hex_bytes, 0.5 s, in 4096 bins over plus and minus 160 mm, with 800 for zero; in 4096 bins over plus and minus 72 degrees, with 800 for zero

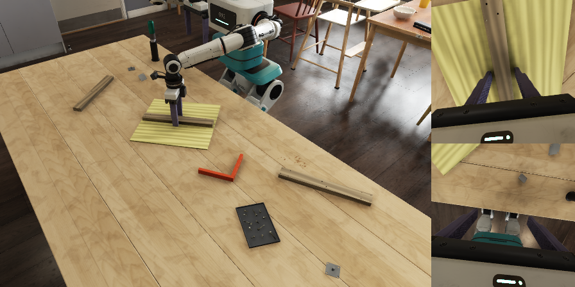R -93 614 1509, 0 100 0, -62 0 79, 128. L -168 820 1117, 0 100 0, 17 0 98, 58. Base. Camera 839, 0 65 76, 100 1 0

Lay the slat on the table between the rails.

8008008008008008000007DA8027C280280180FFFA800800800
